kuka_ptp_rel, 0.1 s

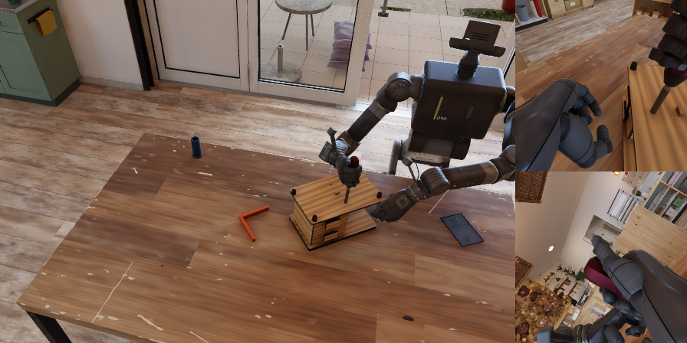R joints 13 29 18 106 104 -41 38, 510 -303 1115, 31 91 28, 93 -35 9, 0, tips 67 96 77, 21 34 81, 5 28 68, -11 27 63, -27 38 72. L joints 85 -7 -83 55 86 -43 41, 539 -253 972, -28 -50 -82, -87 49 0, 6, tips 17 -32 106, 18 -62 108, 6 -44 74, -10 -41 65, -21 -39 59. Torso joints 283. Base. Camera 1574 -375 2065, -70 -20 -69, -27 96 -1

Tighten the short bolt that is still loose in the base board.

R: PTP_REL {A1 0.06, A2 -0.02, A3 -0.08, A4 -0.03, A5 -0.05, A6 0.04, A7 0.00}
L: GRIP(5.3)
